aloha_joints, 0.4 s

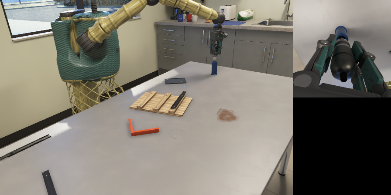R joints 125 -10 14 59 -6 -66 -103, 935 15 933, -2 -1 -100, -85 -52 2, 33. Torso joints 524. Base. Camera 831 -1717 1374, -22 88 -42, 98 21 -6
[2.175, -0.171, 0.242, 1.033, -0.110, -1.158, -1.792, 0.29, 0.524, 0.000, 0.000, 0.000]

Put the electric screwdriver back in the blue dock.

[2.168, -0.172, 0.241, 1.040, -0.113, -1.143, -1.790, 0.21, 0.525, 0.000, 0.000, 0.000]
